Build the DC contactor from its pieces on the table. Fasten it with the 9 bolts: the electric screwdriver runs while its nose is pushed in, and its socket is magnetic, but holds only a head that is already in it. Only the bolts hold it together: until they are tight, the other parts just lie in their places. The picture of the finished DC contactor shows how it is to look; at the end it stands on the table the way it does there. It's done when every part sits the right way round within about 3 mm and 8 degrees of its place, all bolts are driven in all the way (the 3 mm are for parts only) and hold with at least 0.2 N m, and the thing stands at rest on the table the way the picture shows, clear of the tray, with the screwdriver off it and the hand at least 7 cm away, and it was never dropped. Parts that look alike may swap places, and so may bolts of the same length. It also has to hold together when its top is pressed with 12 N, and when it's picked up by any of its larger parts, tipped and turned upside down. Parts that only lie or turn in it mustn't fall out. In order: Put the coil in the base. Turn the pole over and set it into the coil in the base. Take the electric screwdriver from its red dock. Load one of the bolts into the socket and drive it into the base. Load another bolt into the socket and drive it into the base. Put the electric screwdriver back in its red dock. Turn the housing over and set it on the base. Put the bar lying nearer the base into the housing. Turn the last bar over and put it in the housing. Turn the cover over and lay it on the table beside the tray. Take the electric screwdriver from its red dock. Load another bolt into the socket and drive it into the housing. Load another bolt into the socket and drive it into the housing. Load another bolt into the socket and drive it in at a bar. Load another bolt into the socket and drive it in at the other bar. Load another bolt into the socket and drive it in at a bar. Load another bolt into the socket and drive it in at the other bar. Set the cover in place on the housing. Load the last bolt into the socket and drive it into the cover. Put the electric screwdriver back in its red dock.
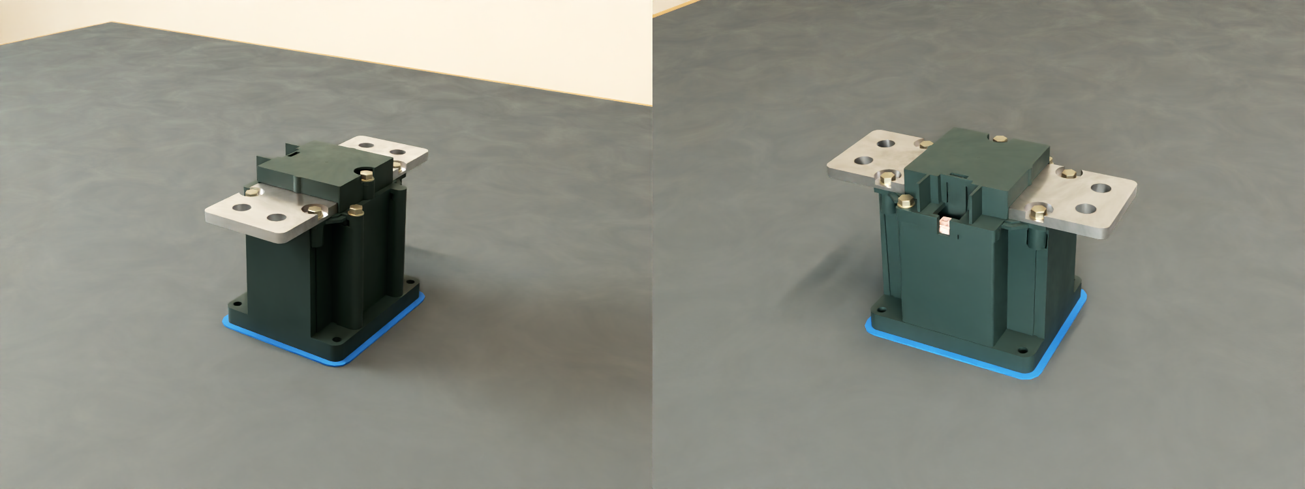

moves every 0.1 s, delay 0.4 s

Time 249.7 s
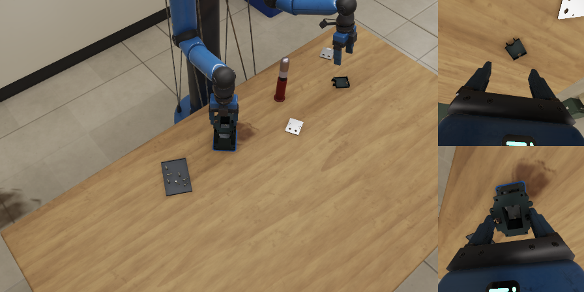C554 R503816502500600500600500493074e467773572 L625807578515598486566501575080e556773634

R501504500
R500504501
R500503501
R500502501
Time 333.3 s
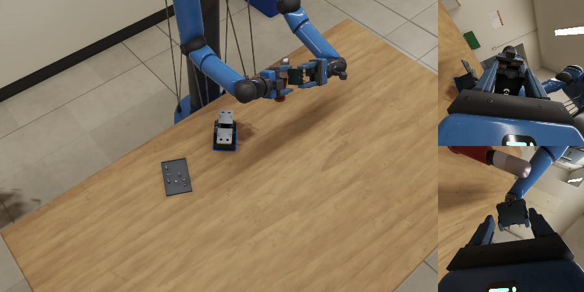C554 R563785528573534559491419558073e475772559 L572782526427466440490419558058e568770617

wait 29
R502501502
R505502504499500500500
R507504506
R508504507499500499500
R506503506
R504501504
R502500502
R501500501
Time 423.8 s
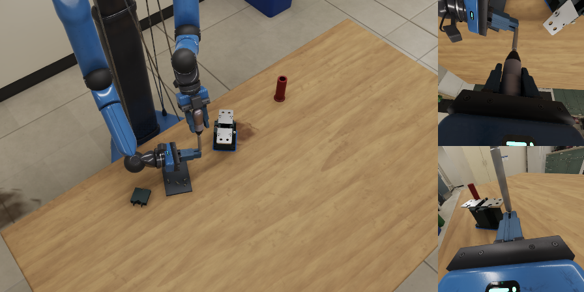C554 R481820471596512524524499403003e394771517 L483782468517589457592501540039e470765564

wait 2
L500501501
L500502501
L500503501
L500504500
L499504500
R500497500 L499504500
hold
L500503501
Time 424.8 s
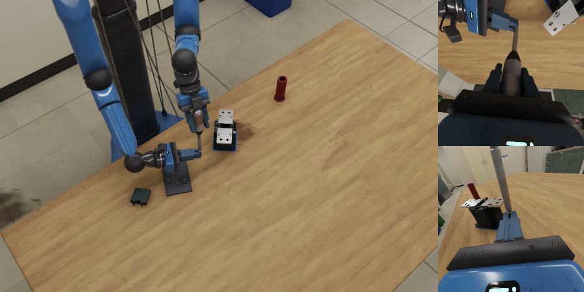C554 R481821471596512524524499403003e394771517 L483782468517588457592502540039e470765565

L500502501
L499501501
L499500500
L499499500
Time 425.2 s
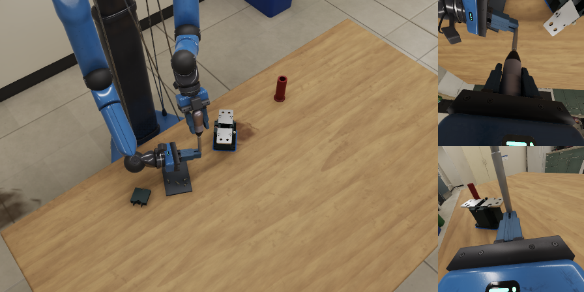C554 R481821471596513524524499403003e394771517 L483783468518588457592501540039e470765565

L499499500
hold
hold
hold
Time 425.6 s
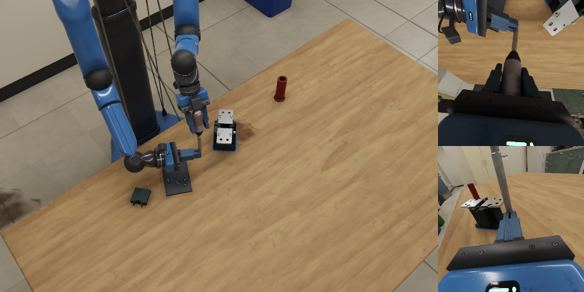C554 R481820471596512524524499403002e394771517 L483783468518588457592501540039e470765565

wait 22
R500499501500500499514
R500499501500500499509
hold
hold
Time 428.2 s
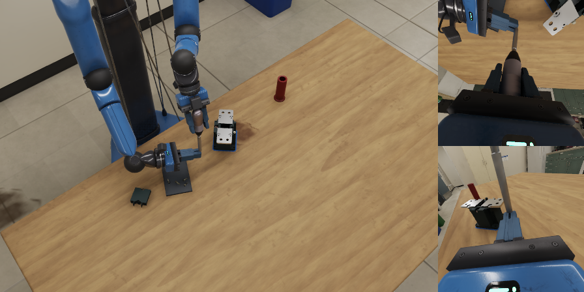C554 R481820471596512524524499403002e394771517 L482782468518588457592501540039e470765565

hold
hold
R499499500 L500498500
R497499499 L500496500
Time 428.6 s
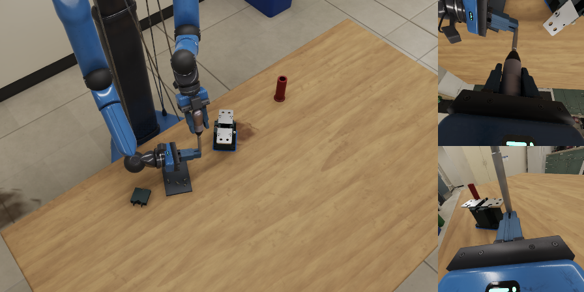C554 R481820471596512524524499403009e394771517 L482783468518589457592501540039e470765565

R493499498499499501500 L501492502
R488500497497499501500 L502487506
R487500496492498502500 L505486513
R488501495485495503500 L508490525
R491503495478493505500 L512493535500499500500
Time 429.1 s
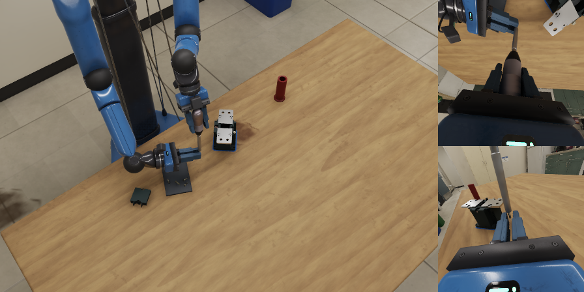C554 R480820470596512524524499403011e394771517 L482782468517589457592501540039e470765565

R495504495473492506500 L517497542
R496504495471490506500 L518499546
R496504493470489507500 L519499548
R496505492471488507503 L517500543
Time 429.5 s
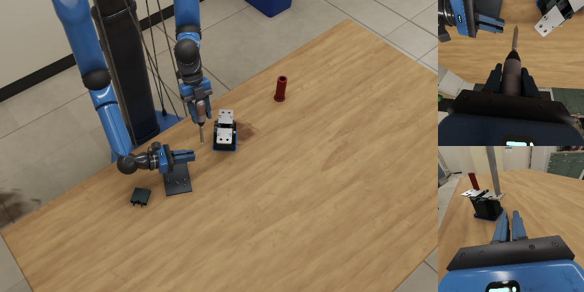C554 R475821468594520526530483406011e392771517 L485777476517588457592501540039e471767568

R495506493472487507500 L513504535
R495505493472487508500 L508509525
R495505492472486508500 L504513514
R495505492473485508495 L501512507
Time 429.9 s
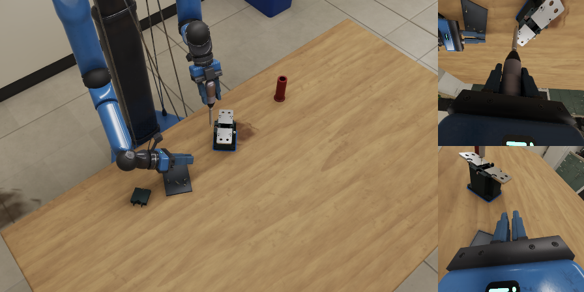C554 R473823465587542527547449428011e392772518 L494777496517588457591502540039e472771583

R495505492474484509500 L500508502
R495505492474483509500 L500504500
R495504492475483509504
R495504492476482510500
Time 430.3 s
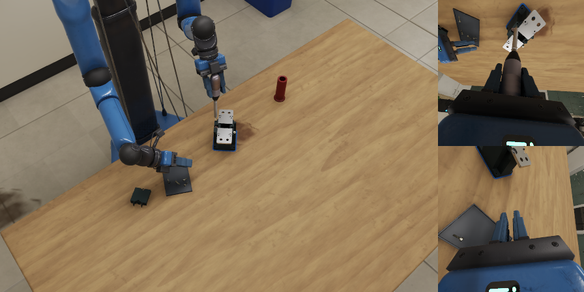C554 R471825462575562521565432467014e393772519 L497782505518588457591501540039e470773595

R494503491477482511500
R494503491477481512500
R495503491478480513500
R494503490479480513503
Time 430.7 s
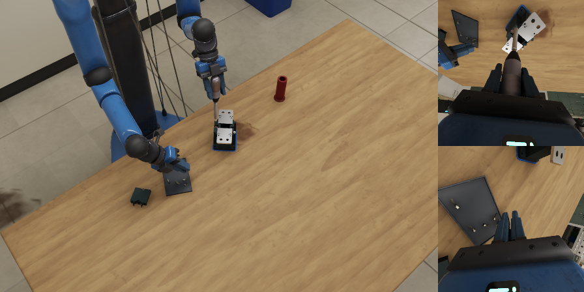C554 R469827458561579511577438513008e393772520 L497784505518589457591501541039e470773597

R494502490480480514503
R495504491483481513497
R496508493486484512500
R496513495490489509500
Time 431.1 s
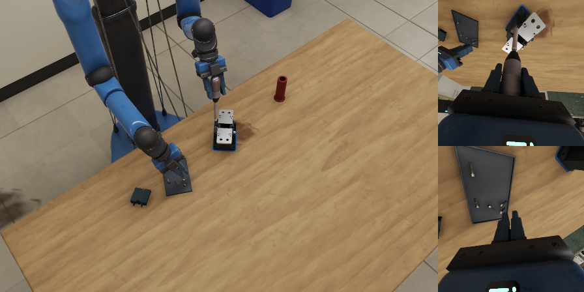C554 R467829454543590498576465554011e395772520 L497784505518589457591501541039e470773597

R498516497494494505500
R499515499497497502500
R499511500
R499506500
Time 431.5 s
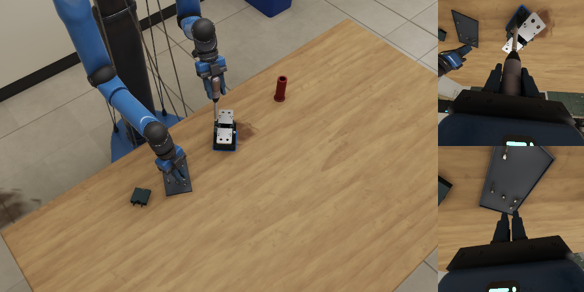C554 R465832450528595484562495578006e397771520 L497784505518589457591501541039e470773597

hold
hold
hold
hold
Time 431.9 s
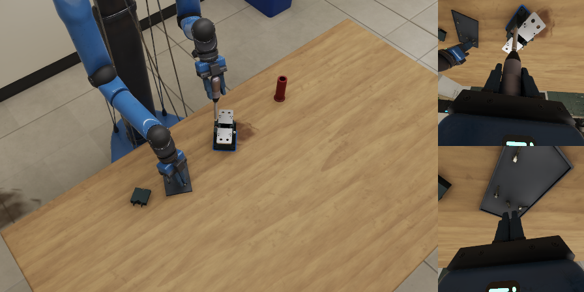C554 R464837449525595482559500581006e397771520 L497784505518589457591501541039e470773597

hold
hold
hold
hold
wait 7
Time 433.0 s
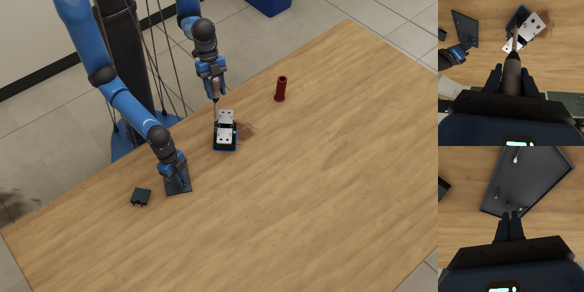C554 R464838449526595482559500581006e397771520 L497784505518589457591501541039e470773597

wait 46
R499500501499499498500
R499501501497499496500
R498502501497499496500 L500500501
R497502502497499496500 L500501501
R497502502497499495500
R498502501497499496500 L500500500
R498503501498500498500 L500500500
